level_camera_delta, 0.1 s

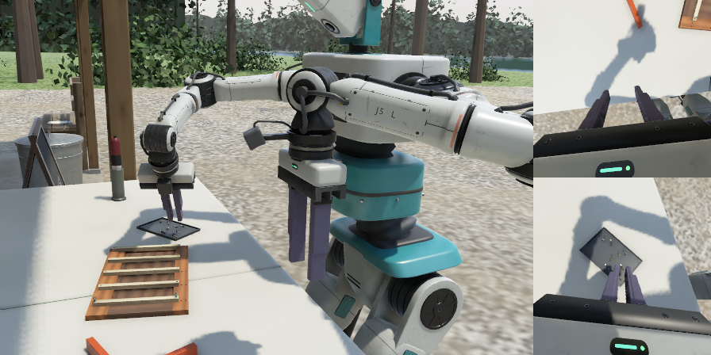R -230 437 1222, 3 88 48, 100 -3 -2, 13. L 66 318 690, 0 100 0, -37 0 93, 56. Base. Camera 1257, 1 26 97, 100 -2 0

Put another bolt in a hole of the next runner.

R507512529513501502500 L500501500
